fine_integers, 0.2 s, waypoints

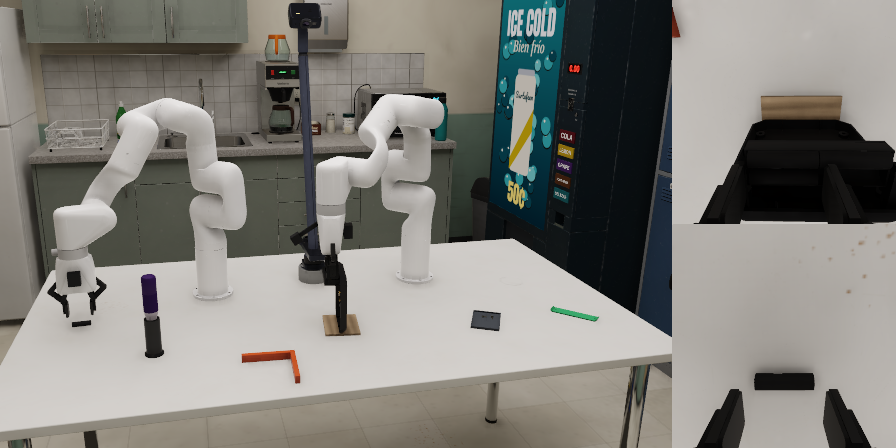R 220 -696 56, 0 0 -100, -7 100 0, 56. L 391 -25 183, 2 1 -100, -99 15 -2, 54. Camera 1999 -380 785, -94 21 -28, 22 98 0
21972,-69611,5642,1064,-31363,-44,5613,39086,-2539,18329,-20415,23624,-85,5429

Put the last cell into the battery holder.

21970,-69610,5645,1103,-31370,-25,5613,39086,-2487,18632,-20411,23622,-89,5428
